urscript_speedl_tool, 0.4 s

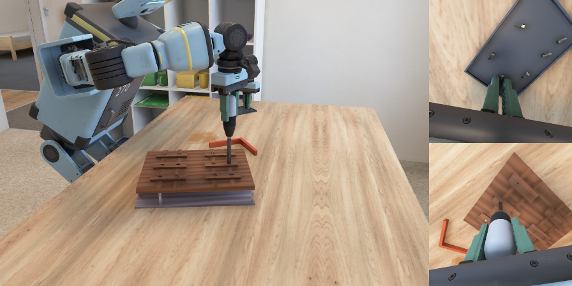R 39 312 970, 0 100 -1, -57 0 -82, 36. L 154 509 1719, 0 100 0, -84 0 54, 7. Base. Camera 1286, 0 38 93, 100 1 0

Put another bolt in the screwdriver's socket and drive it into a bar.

speedl(in_tool([0.000, 0.000, 0.003, 0.00, 0.00, 0.00]), a=5) # right
rq_move(254) # right
speedl(in_tool([0.002, 0.001, 0.006, 0.00, 0.00, 0.00]), a=5) # left
rq_move(235) # left
set_base([0.000, 0.000, 0.000])
